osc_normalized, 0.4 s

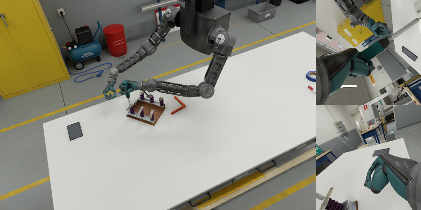R 686 -194 122, 9 83 -55, 99 -12 -2, 0, tips 18 39 106, 19 51 108, 6 43 70, -10 40 62. L 681 -41 303, 100 -4 -4, 4 100 3, 0, tips 36 -63 103, 19 -36 69, 6 -35 69, -9 -32 63. Base. Camera 1086 1089 1340, -37 -60 -71, -80 59 -8

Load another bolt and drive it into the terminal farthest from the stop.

[0.000, 0.000, 0.000, 0.000, 0.000, 0.000, 1.00, 0.000, 0.000, 0.000, 0.000, 0.000, 0.000, 0.000, 0.000, 0.000, 0.000, 0.000, 0.000, -0.001, 0.008, -0.002, 0.000, 0.000, 0.000, 1.00, 0.000, 0.000, 0.000, 0.003, 0.000, 0.006, 0.000, 0.000, 0.000, 0.000, 0.000, 0.000, 0.000, 0.000, 0.000]
